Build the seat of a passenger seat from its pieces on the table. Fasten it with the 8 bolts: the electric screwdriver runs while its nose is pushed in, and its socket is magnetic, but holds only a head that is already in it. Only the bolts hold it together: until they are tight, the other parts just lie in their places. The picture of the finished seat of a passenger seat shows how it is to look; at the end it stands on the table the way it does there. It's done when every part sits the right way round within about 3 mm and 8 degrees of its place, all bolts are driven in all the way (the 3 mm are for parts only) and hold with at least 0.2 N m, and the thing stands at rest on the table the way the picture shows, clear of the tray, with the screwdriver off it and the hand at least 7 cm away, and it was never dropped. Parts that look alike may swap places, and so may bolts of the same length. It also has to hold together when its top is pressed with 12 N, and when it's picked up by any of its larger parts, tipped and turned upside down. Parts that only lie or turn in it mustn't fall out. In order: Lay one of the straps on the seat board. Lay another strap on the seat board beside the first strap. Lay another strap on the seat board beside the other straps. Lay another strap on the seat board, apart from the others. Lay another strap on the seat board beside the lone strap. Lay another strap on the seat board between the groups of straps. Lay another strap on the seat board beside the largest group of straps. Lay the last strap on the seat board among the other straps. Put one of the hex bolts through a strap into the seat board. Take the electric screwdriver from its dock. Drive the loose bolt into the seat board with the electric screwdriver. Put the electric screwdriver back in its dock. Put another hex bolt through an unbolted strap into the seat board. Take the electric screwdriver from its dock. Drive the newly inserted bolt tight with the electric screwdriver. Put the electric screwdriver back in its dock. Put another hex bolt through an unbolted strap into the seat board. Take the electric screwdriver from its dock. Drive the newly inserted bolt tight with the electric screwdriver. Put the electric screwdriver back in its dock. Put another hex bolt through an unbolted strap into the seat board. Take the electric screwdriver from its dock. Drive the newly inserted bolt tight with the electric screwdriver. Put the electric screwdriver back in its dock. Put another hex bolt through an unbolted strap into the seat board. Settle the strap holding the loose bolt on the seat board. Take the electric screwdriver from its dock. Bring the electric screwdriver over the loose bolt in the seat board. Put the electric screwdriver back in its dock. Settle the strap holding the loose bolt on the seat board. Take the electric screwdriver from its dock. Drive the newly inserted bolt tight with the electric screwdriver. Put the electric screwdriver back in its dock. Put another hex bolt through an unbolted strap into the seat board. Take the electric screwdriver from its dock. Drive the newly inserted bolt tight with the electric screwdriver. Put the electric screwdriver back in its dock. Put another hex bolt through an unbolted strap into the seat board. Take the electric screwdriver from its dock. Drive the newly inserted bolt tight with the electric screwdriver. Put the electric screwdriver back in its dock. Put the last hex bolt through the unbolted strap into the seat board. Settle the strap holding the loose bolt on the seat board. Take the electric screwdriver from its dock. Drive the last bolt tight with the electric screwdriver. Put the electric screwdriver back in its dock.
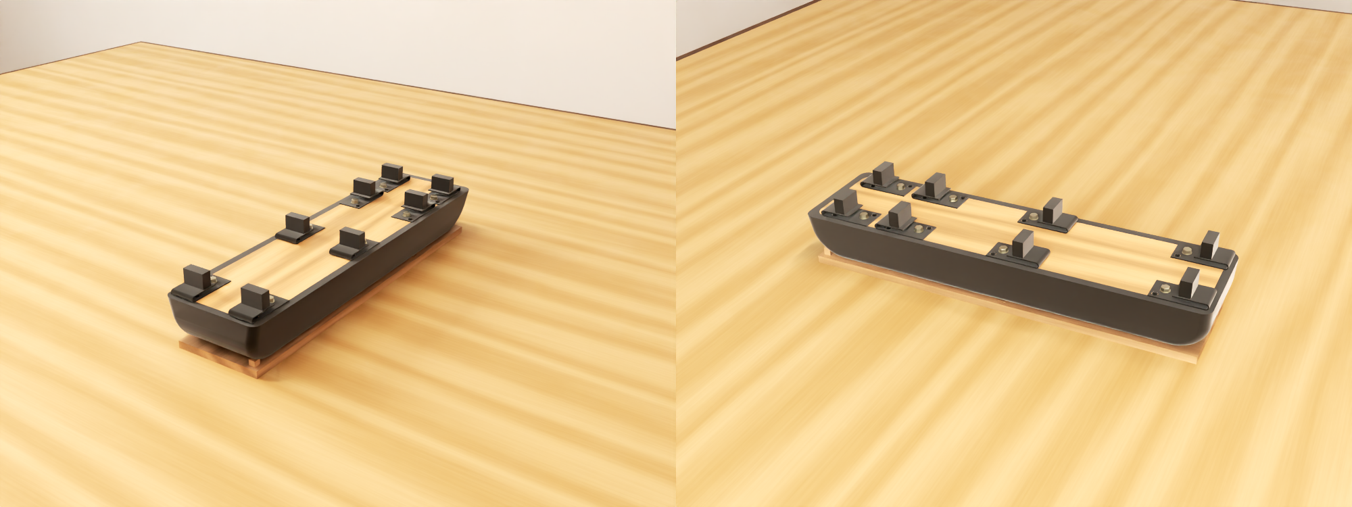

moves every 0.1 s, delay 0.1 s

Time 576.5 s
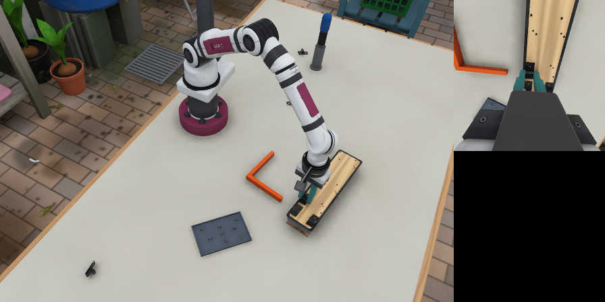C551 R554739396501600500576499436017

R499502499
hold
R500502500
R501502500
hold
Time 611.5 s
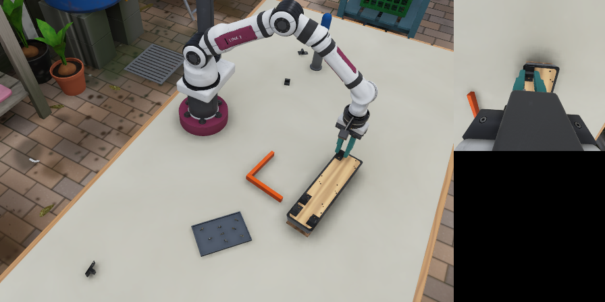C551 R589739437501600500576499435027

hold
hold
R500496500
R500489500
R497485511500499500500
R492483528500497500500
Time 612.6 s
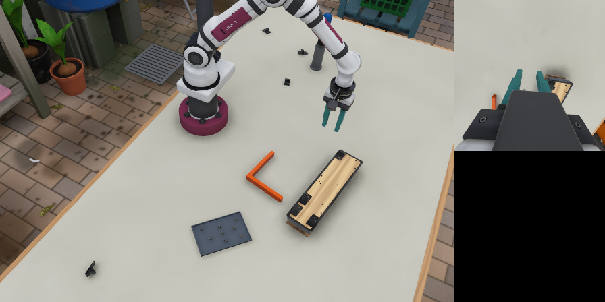C551 R579731466502600499584498446031

R484500551501492501500
R484502551501492501500
R483504551502492501500
R483505550502492501500
R485506550501492501500
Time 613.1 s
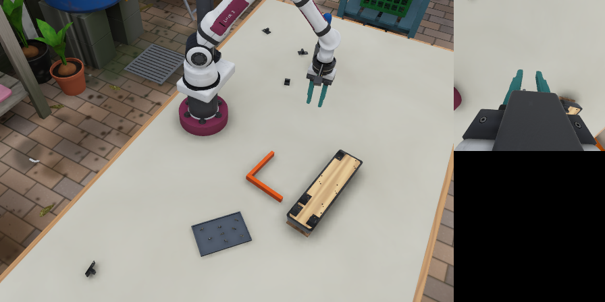C551 R572732491501600499591499458028

R485507551501492501500
R484507551502493500500
R483508550502493500500
R484509548501492501500
R485511546501493501500
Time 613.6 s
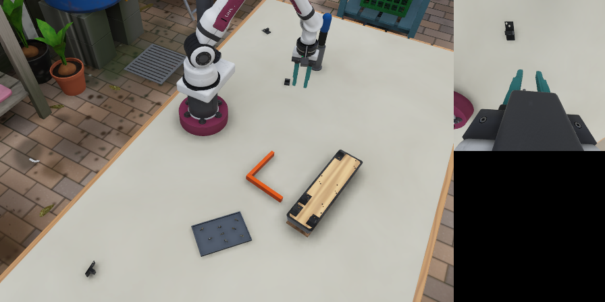C551 R564736518501600499596499471028

R485513544502494500500
R488514537502495500500
R492515527
R495513516
R498510508
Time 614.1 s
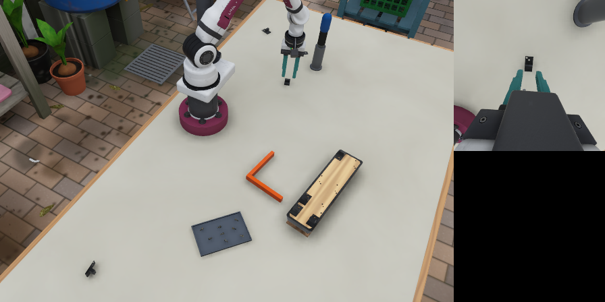C551 R559744535501600500597499478028

R500506503
R500503501
hold
hold
hold
hold
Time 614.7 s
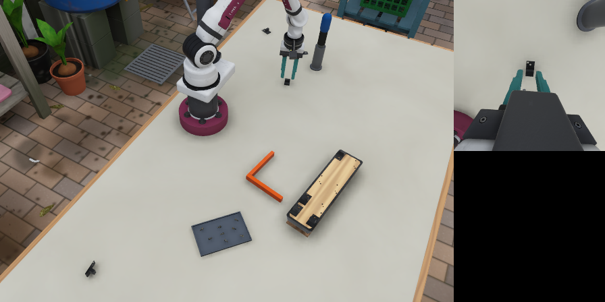C551 R559745536501600500597499478028

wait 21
R500501500
R500503500
R500506500
R500508499
R500508499
R500506499
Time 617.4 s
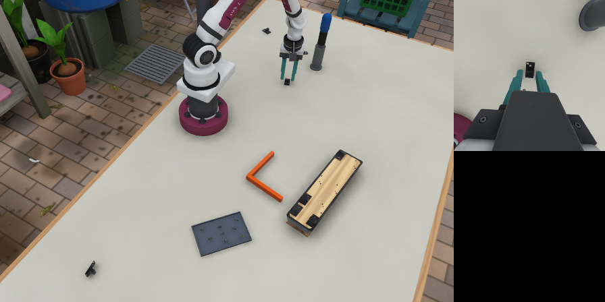C551 R559749535501600500597499478028

R501504500
hold
hold
R499500500500500500495
hold
R500500500
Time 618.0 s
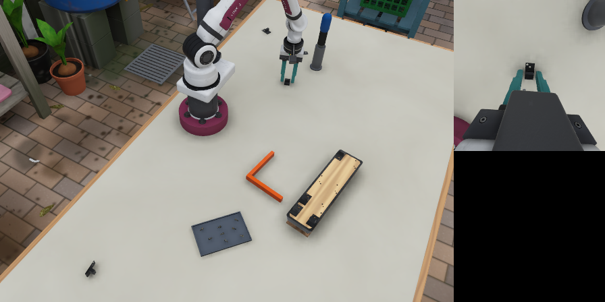C551 R559750535501600500597499478028

R500500500500499500495
hold
R500500500500500500495
hold
hold
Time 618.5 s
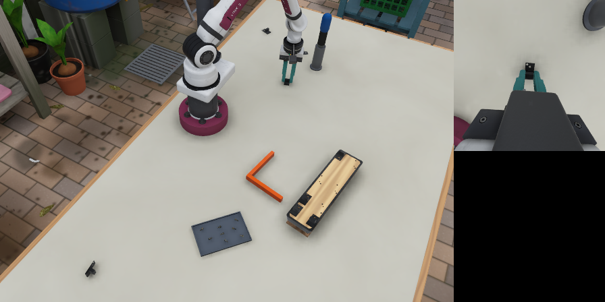C551 R559750535501600500598499478017

hold
R500500500500500500495
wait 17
R501496499
R502491496500501500500
R507485483500510500500
R514482466500523500500
R517483457499534501500
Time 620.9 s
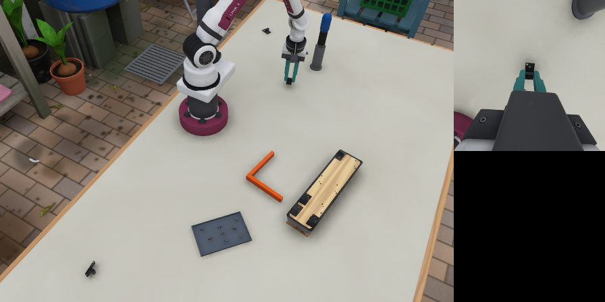C551 R562744527501600501593500462017

R518485454499543501500
R518487453499548500500
R518488452498550500500
R518490453498550500500
R518490454498550500500
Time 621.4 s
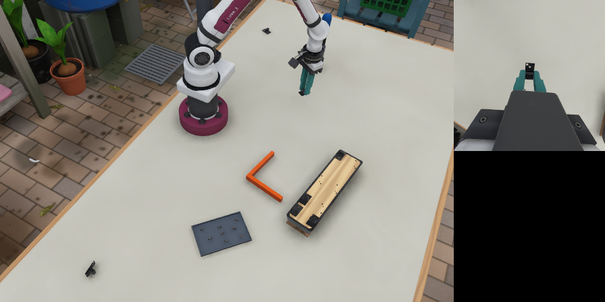C551 R572736499500600501520501402017

R518491454498550500500
R517491454499550500500
R517491454499551500500
R518492454498551500500
R519494454498550500500
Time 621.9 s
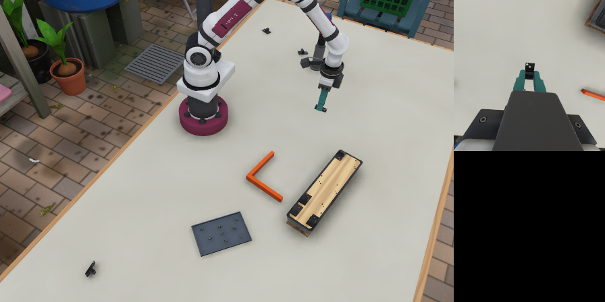C551 R580732477499600500440499420017

R520494452499551499500
R519496451499551499500
R518498452498550500500
R518499452498550500500
R517501451498550499500
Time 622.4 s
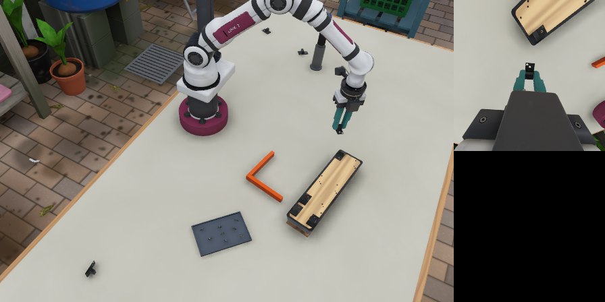C551 R590729449498600500401498513017

R517504452499547499500
R518506455499542499500
R515510464498530499500
R512514475498517499500
R508513486499507499500
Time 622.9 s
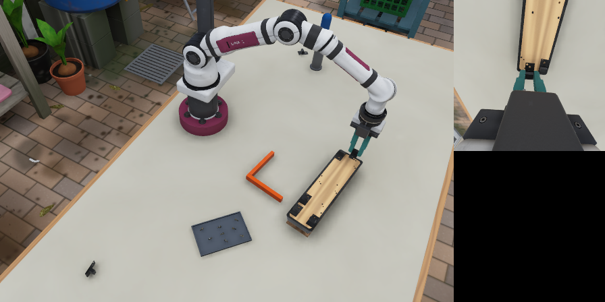C551 R597734431498600500422498563017

R504509494
R502505498
hold
R500501500
hold
hold
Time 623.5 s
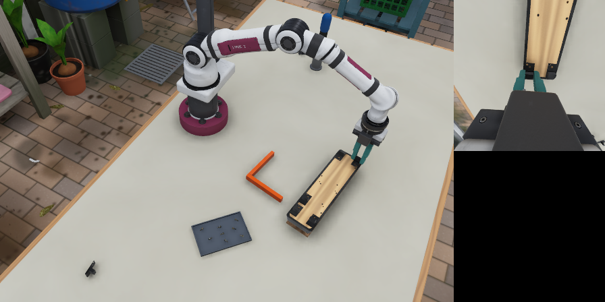C551 R598736429499600500423499564017

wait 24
R500502500
R500504500
R500504499
R501503499
R501502500
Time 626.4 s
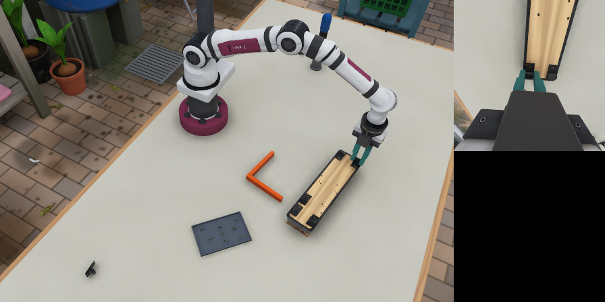C551 R598738429499600500423499564017

R500502500
R500502500
R500502501500501500500
R499503501
R499503500
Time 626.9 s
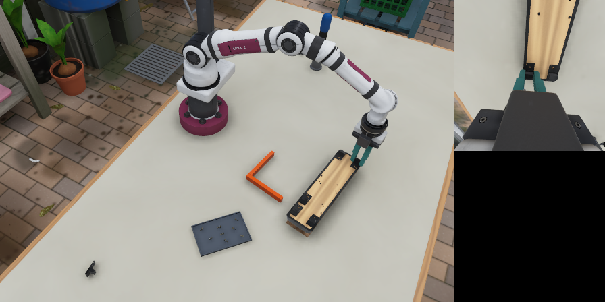C551 R598739429499600500424499565017

hold
R500501500
R501501500
R501501501
hold
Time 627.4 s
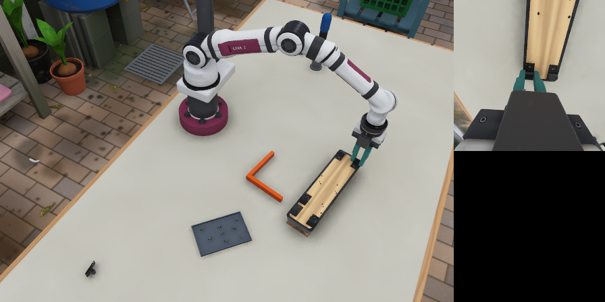C551 R598739429499600500424499565017

hold
R500502501
R499502501
hold
hold
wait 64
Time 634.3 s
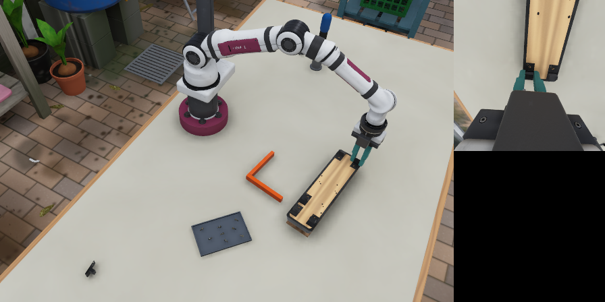C551 R598739429499600500424500565017

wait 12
R500501500
R500500500500500500515
R500500500500500500510
hold
hold
hold
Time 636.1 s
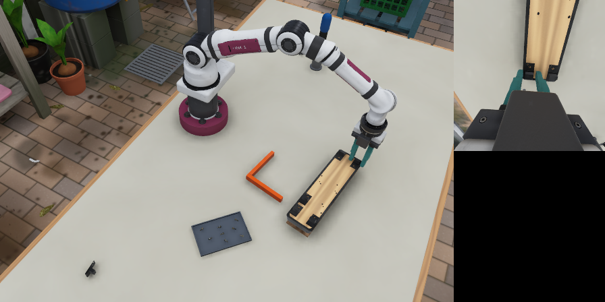C551 R598739429499600500424499565027

hold
R500498500
R500493500
R500484500
R500468501
R500456503
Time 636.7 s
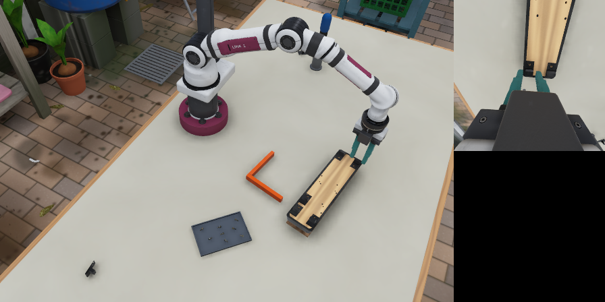C551 R598731429499600499424500565027

R499452508
R498450512500498501504
R497449516500496501500
R497450521501494501500
R496453526501491501497
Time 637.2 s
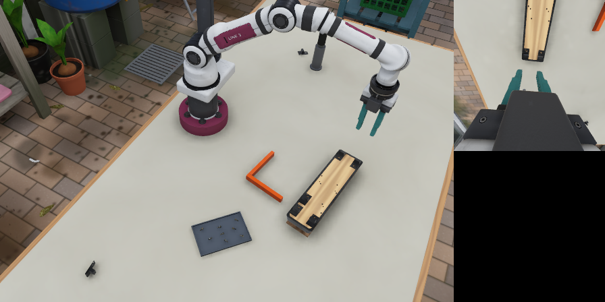C551 R597701438499600499419500559031

R494455530500489501500
R494459534500487501500
R495463538501484501507
R495467541501482501500
R495469542501481500500
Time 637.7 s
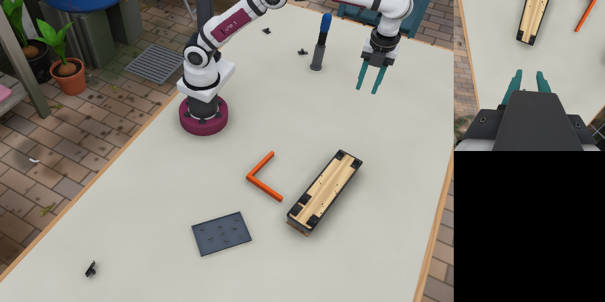C551 R595682456499600498407500537031

R494470543501479500500
R493472544501478501500
R492475545501477501500
R492479546501476501500
R493483547501475501500
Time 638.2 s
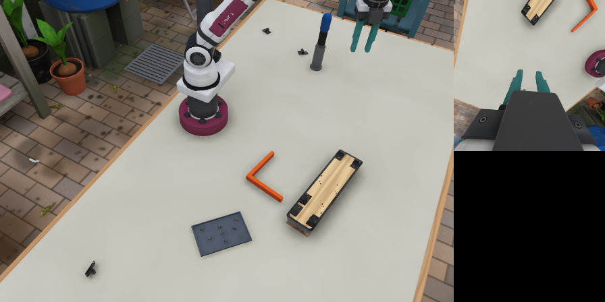C551 R591666482500600498400500491028

R495486549501474501500
R495489551501473501500
R495492553501473501500
R494494553501473500500
R492496554501473500500
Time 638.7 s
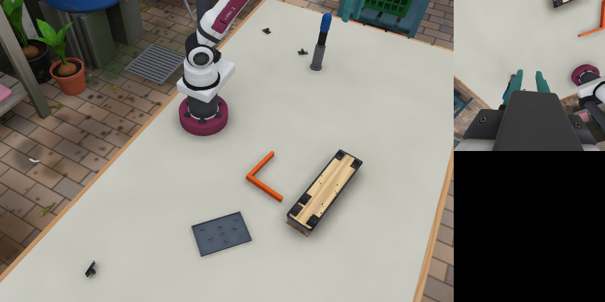C551 R589661507500600498414499448028

R491502554501473500500
R491508554501473501500
R491511553501474501500
R492513553501474500500
R493516551502475500500
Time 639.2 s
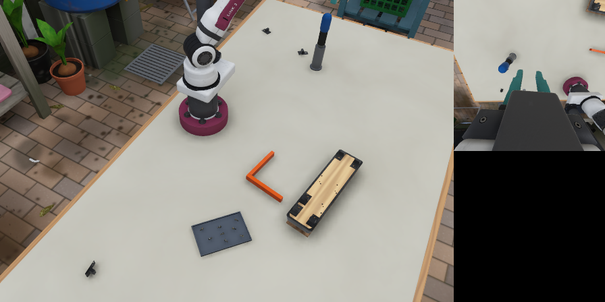C551 R584665536500600498449498414028

R493520550502476501500
R493524548501477500500
R494528545501479500500
R494532541501481500500
R495537537501483500500
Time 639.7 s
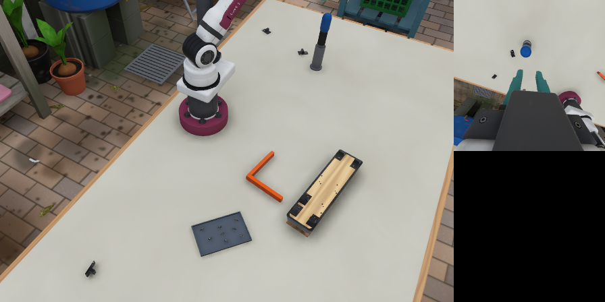C551 R581681562500600498491498400028

R497541533501485500500
R498544528501488500500
R497548525502490500500
R497550522502492499500
R497551519501495499500
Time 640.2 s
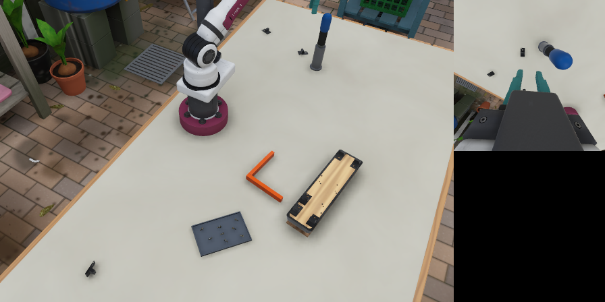C551 R579704575500600499510499400028

R497552515
R498552511501499500500
R499551506
R500551502
R501549500
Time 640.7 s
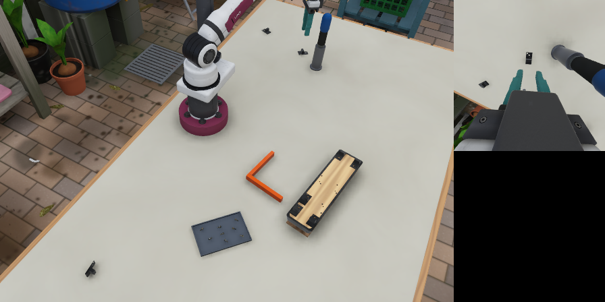C551 R578732580500600499512499401028

R501540500
R501529501
R502519501
R502511501
hold
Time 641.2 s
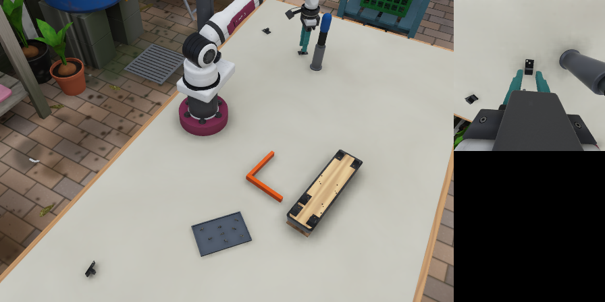C551 R579746580500600499512499401028

hold
hold
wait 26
R500501500
R500503500
R500505500
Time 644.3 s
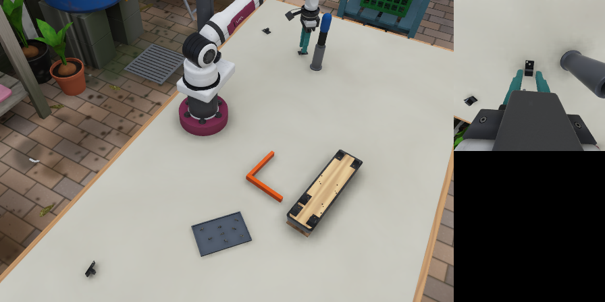C551 R579747580500600500512500401028

R499507500
R499507501
R500505501
R501503501
hold
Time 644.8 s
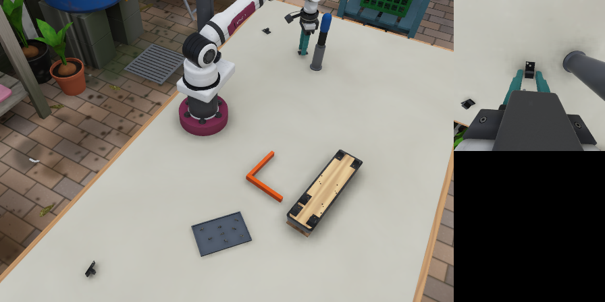C551 R579750581500600500512500401028

hold
R500500500500500500495
hold
hold
R500500500500500500495
hold
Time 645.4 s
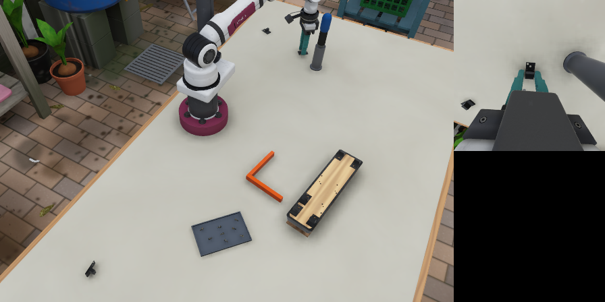C551 R579750581500600500512500401018

R500500500500500500495
hold
R500500500500500500495
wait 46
R500498500
R500488500
R500475500
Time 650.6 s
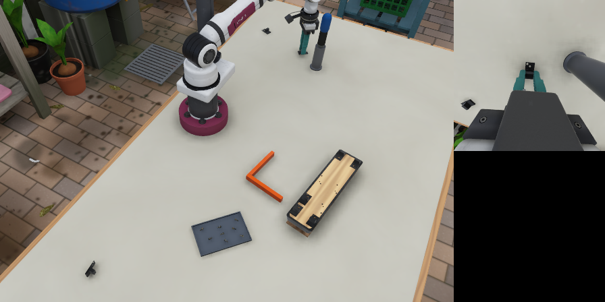C551 R579749581500600500512500401017

R501462499
R502452499
R500450500
R498451501
R497451500
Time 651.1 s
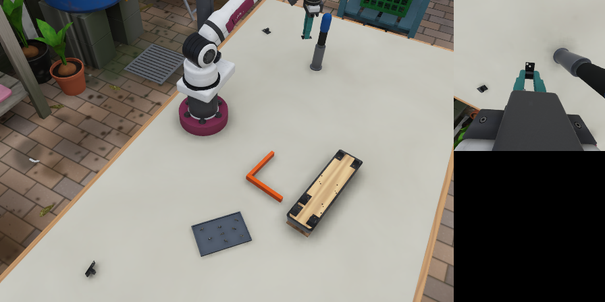C551 R579723581501600500512500401017

R496451497
R497452491
R499453485499501500500
R501455478499504500500
R501456472499507501500
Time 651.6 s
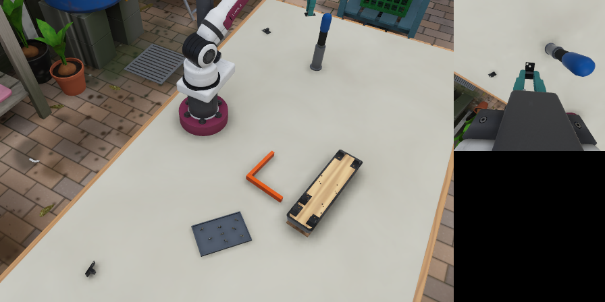C551 R579697574501600500509500400017

R500459470499510501500
R499462468499513501500
R499466463499515501500
R498470459499517501500
R497474456499519500500
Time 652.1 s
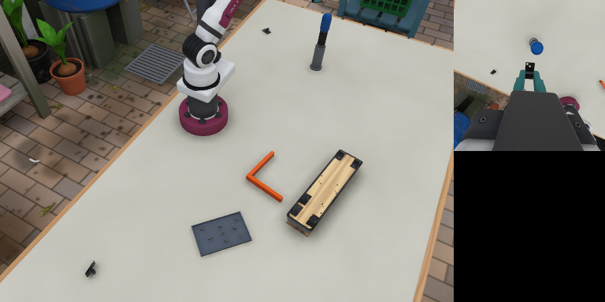C551 R578676556500600500485500401017

R497478455499520500500
R498482454499520501500
R498484453499521501500
R498485451499522501500
R498487449499523501500
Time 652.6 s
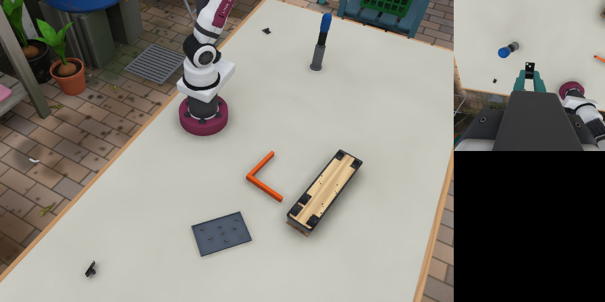C551 R576666530500600501448501414017

R496489449499524501500
R495492449498524501500
R497495449498524501500
R499497449499524500500
R498498447499524500500
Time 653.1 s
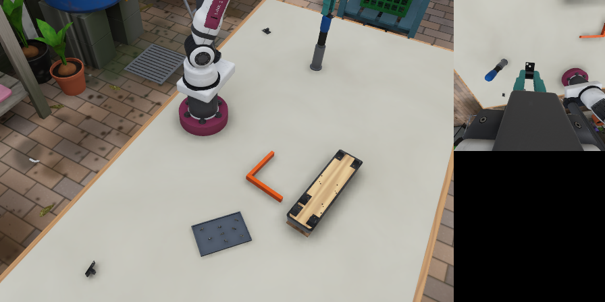C551 R574662503500600501416500445017

R497500446499524501500
R497503446499525501500
R497506447498524500500
R497509447498524500500
R499511448499524500500
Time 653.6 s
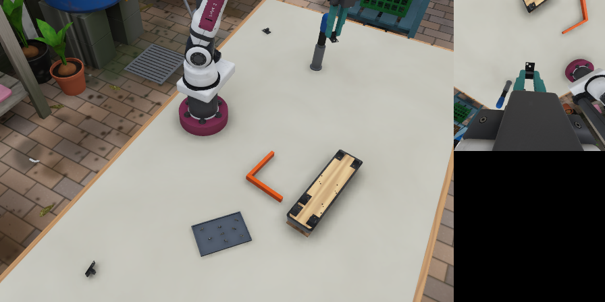C551 R572663477500600501401500483017

R499515450499523501500
R499518452498522501500
R500520453498521500500
R500523454499520500500
R500526456499520500500
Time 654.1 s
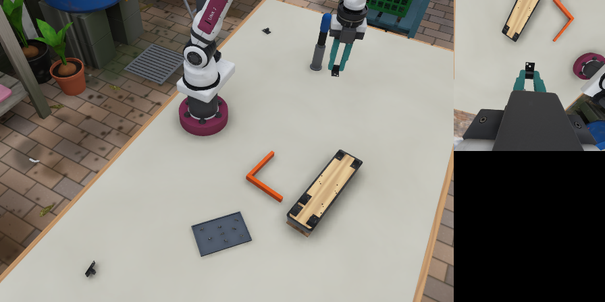C551 R572672451499600501403499525017

R501530458499519500500
R500535461499516499500
R498538464499514499500
R498540467498513500500
R499542471498511500500
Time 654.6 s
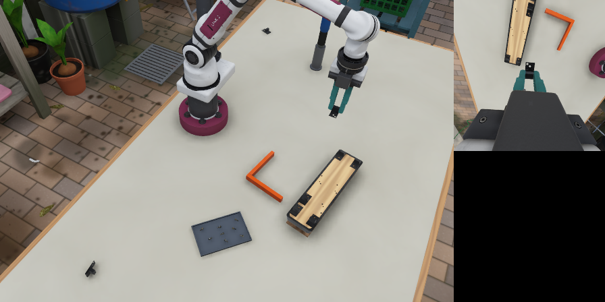C551 R571691430499600501415499553017

R499543475499509499500
R499544478499507499500
R499546483499504500500
R499548487499502500500
R499547490
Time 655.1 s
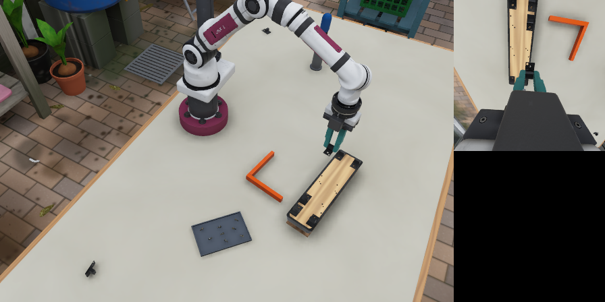C551 R570715418498600501423498563017

R498544493500501499500
R499535496
R500525498
R500517498
R500512498
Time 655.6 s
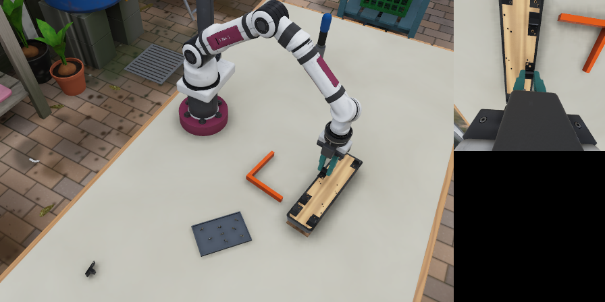C551 R570734415499600501423499564017

hold
hold
hold
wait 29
R500501500
R500504501
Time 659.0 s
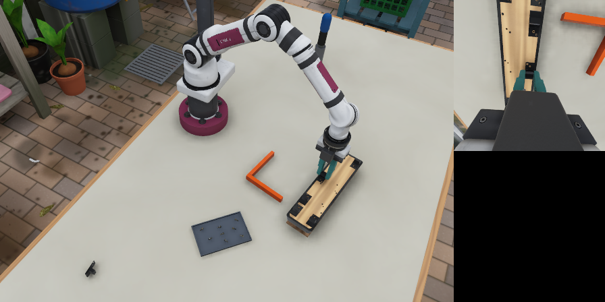C551 R570736415499600501423499564017

R500505501
R500505501
R500504501
R500502500
R500502500
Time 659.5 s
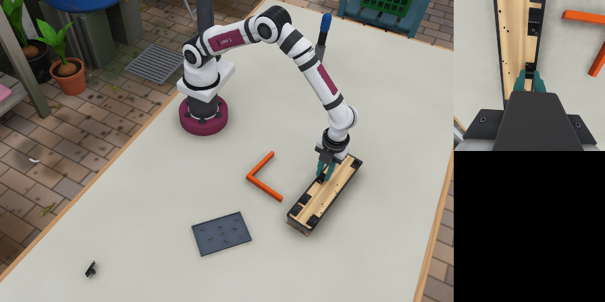C551 R570738416499600501423499564017

R500502500
R501502500
hold
R502501501
R501502501
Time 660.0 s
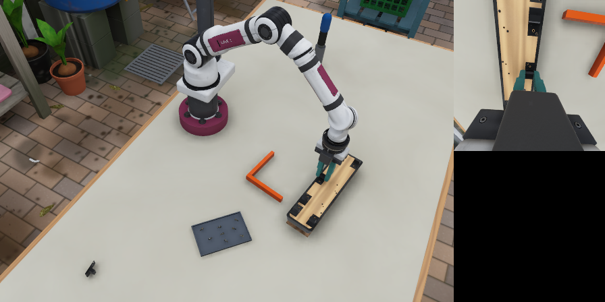C551 R570739416499600501423499564017

R500502501
R499502501
R498501500
R499501499
R500501499
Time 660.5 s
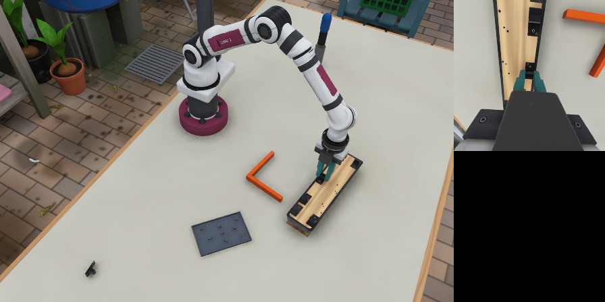C551 R570739416500600501423499564017

R501501499
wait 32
R501500500
R501498500
R501496500
R500496500
